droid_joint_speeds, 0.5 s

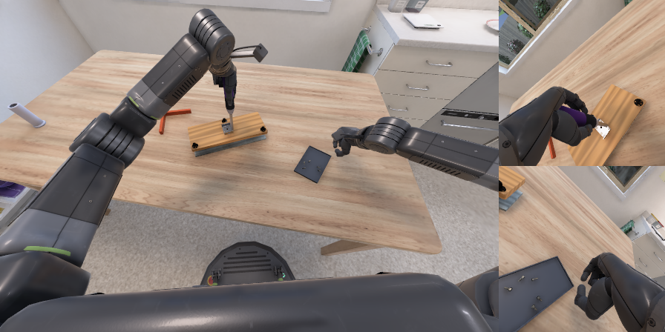R joints 77 75 -89 116 44 -55 63, 470 -353 57, 0 1 -100, 99 -12 0, 1, tips 17 36 106, 18 59 108, 7 44 74, -10 40 66, -21 39 60. L joints 79 11 -56 79 41 -94 44, 602 27 202, -7 5 -100, -99 11 7, 22, tips 18 -27 124, 23 -63 124, 6 -65 124, -10 -43 56, -22 -42 51. Torso joints 242. Base. Head -3 53. Camera 106 -7 556, 53 -3 -85, -6 -100 0

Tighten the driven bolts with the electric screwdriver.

[0.00, 0.00, 0.00, 0.00, 0.00, 0.00, 0.00, 0.99, 0.000, 0.000, 0.000, 0.000, 0.000, 0.000, 0.000, 0.000, 0.000, 0.000, 0.000, 0.000, 0.000, 0.000, 0.000, 0.00, 0.00, 0.00, 0.01, 0.00, -0.01, 0.01, 0.96, 0.000, 0.000, 0.000, 0.000, 0.000, 0.000, 0.000, 0.000, 0.000, 0.000, 0.000, 0.000, 0.000, 0.000, 0.000, 0.000, 0.000, 0.000, 0.000, 0.00, 0.00]
